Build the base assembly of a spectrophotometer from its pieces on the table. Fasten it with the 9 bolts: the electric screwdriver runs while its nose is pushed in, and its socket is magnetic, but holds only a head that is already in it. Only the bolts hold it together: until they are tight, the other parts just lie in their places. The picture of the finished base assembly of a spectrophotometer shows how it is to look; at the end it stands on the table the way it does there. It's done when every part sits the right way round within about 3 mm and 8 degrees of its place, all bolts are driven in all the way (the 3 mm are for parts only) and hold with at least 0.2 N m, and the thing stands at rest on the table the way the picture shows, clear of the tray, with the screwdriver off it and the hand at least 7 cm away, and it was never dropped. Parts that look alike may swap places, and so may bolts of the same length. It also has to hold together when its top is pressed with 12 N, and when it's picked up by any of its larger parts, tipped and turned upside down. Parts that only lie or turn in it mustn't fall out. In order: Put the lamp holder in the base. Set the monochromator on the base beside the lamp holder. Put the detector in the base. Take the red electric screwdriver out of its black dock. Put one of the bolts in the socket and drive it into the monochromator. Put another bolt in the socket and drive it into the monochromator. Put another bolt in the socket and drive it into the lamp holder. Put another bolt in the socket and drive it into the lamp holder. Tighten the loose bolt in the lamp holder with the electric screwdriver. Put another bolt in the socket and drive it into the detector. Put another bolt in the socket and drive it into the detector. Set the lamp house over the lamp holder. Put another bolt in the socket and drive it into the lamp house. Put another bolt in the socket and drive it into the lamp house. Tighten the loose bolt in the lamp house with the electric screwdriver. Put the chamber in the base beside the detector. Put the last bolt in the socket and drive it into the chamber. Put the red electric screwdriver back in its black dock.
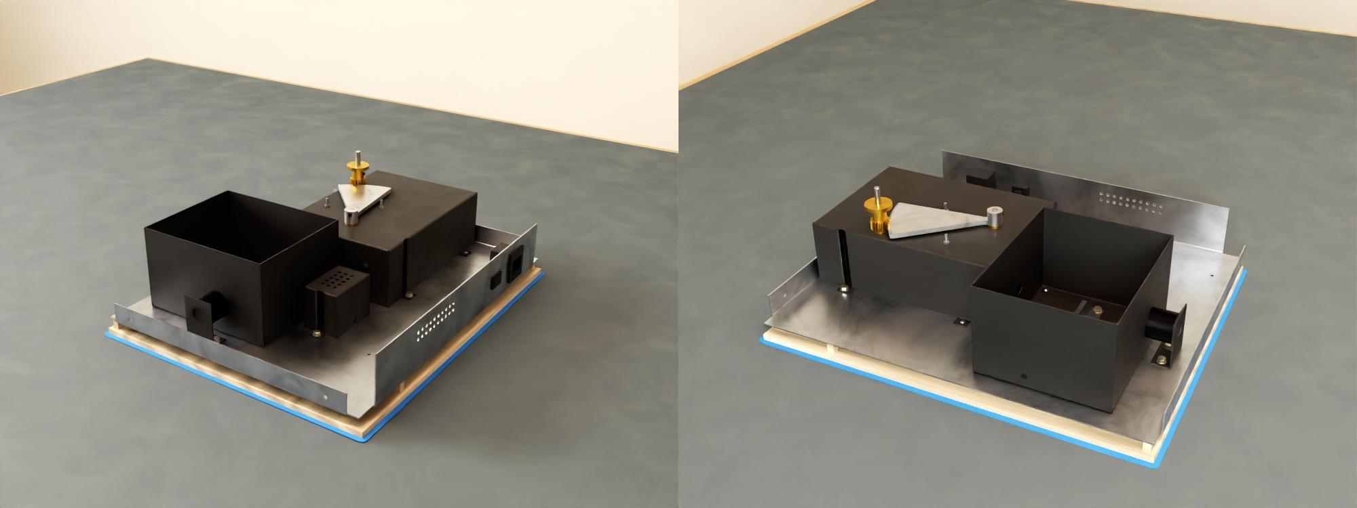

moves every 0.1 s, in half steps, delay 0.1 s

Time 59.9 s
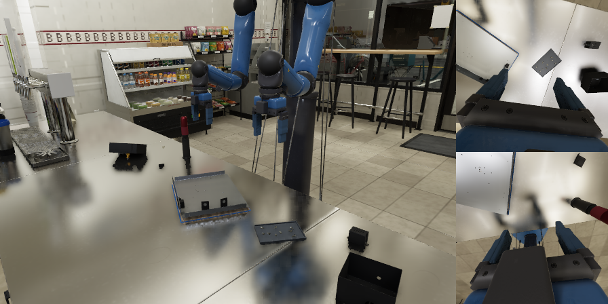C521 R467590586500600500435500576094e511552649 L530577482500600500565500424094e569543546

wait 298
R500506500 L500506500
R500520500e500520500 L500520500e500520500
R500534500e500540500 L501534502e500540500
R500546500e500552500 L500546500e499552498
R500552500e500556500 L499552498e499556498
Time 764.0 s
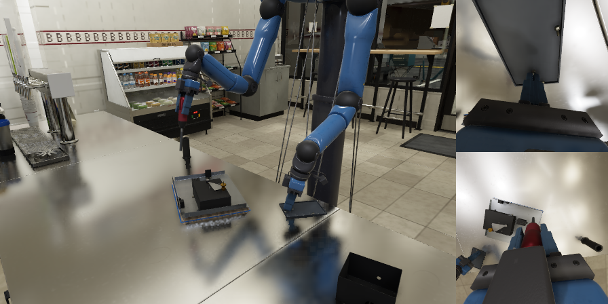C521 R450570546474594478436500577036e520553604 L549648491476597506477500403002e614562541

R514500492499498498500 L501494502
R528504484498494494500 L500484500500498500500
R545508477496490491500 L500474500503494500500
R557512473494490489500 L502472503507486500500
R562512469496490488500 L504480505513470498500
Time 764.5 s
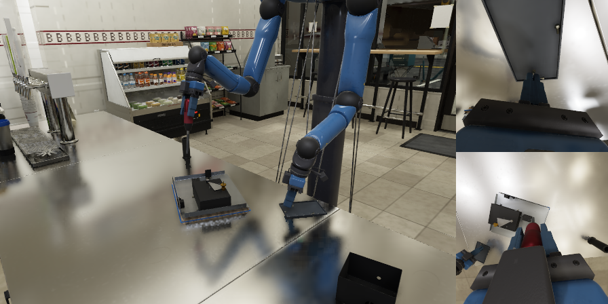C521 R460572541481595474432507573036e523554604 L549643491475597507483503402002e615562543

R561512467496488488500 L505488506521454494500
R559512469495488486500 L503492508525446494500
R559512469495488486500 L503494508527444493500
R559512469498490487500 L504496509526444491500
R560514470498490487500 L504494509526444491500
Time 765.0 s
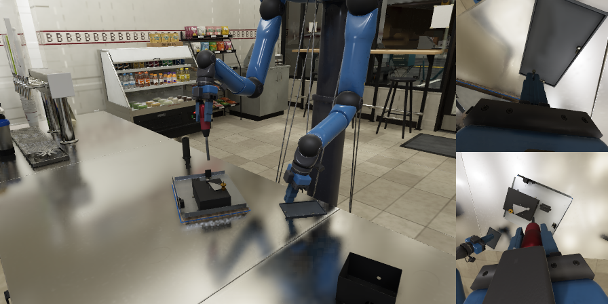C521 R475576532494595469426517565036e526555604 L550641493476596515527522406002e615562541

R560512470496490485500 L503494508527444490500
R561512467496490485500 L503494508526444488500
R561512467498490487500 L504494509525444487500
R560512470498490487500 L504494509526444485500
R560512470498490487500 L503494508526444485500
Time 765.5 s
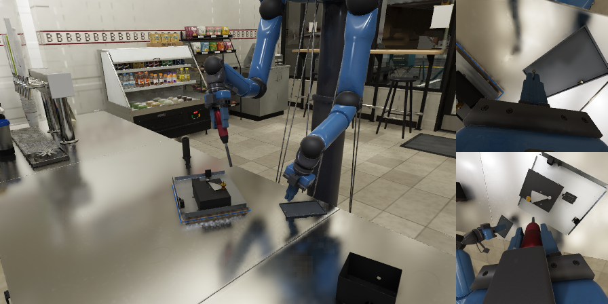C521 R493581523511594467423529557036e530555602 L551640495476593527577535447002e613561539

R560512470499490486500 L503494508526446485500
R560512470499490486500 L504494509528446484500
R559510471499490486500 L503494508527446483500
R557510470499490486500 L503494508527446480500
R557510470499492486500 L504494509527446480500
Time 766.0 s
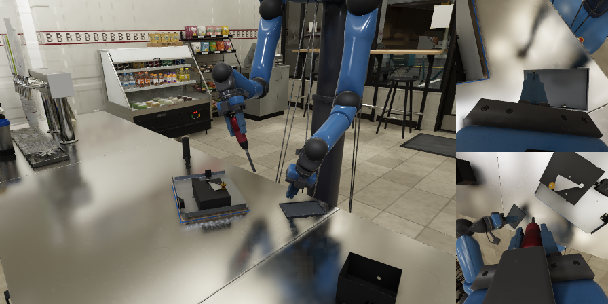C521 R508584515526591469423539550036e532555599 L551638497474590536596529497002e612561537

R559512471501492484500 L504492509527448480500
R558512474501492484500 L506492508528448477500
R551512477500492487500 L503492508528448477500
R540514483501494492500 L503494508528450477500
R527518490 L503494508529450476500
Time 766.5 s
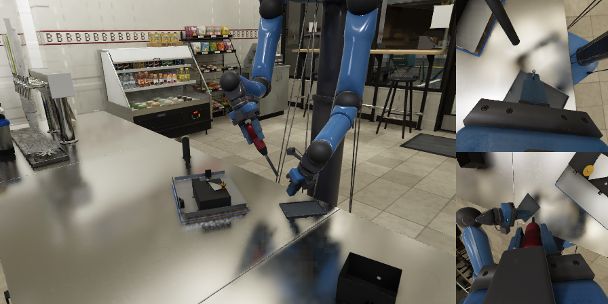C521 R523589507540588472425548544036e533553595 L552636499472585546587502549002e612561535

R519520496499500498500 L503494508528452474500
R513518500 L503494508522464479500
R506510501 L502494506515474486500
R503502500 L501496504508486494500
hold
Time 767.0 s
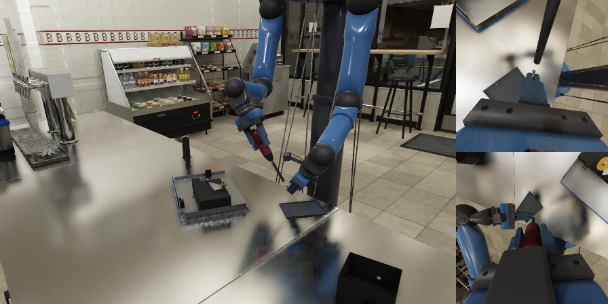C521 R527594506541587472425549544036e535554595 L553635501470580552562475574002e611560534

hold
hold
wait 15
R501502502
R504506502
R508510501
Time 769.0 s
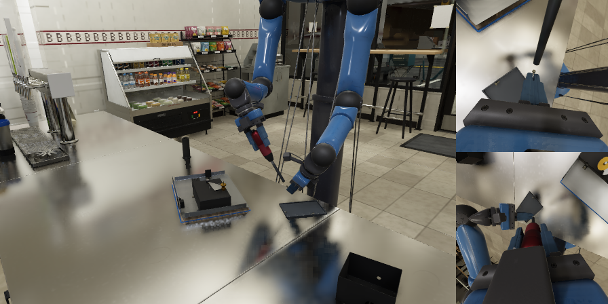C521 R527594506541587472425549544036e535554595 L553635501470580553562475574002e611560534

R510512500
R508512501
R507510500 L502498499
R504506499
R503502500
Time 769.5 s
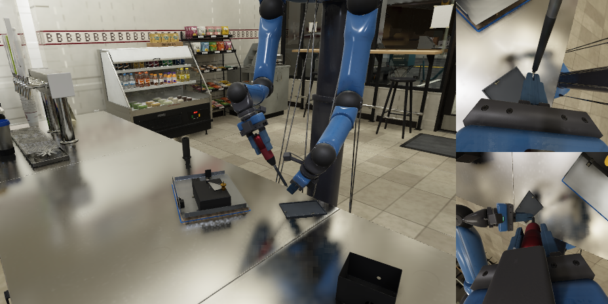C521 R530598506540587472425549544036e536554596 L553635501470580553562475574002e611560534

hold
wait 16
R500494500
hold
R500496500
R501500502
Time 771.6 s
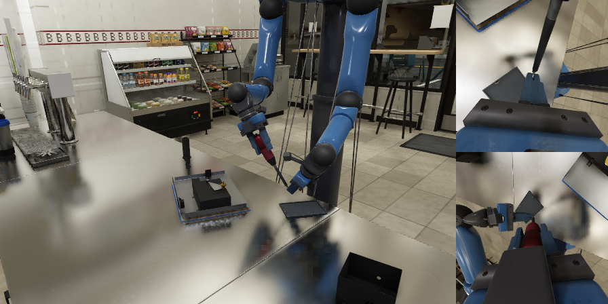C521 R530598506541587472425549544036e536554596 L553635501470580553562475574002e611560534

hold
R502500499
R502498499
hold
hold
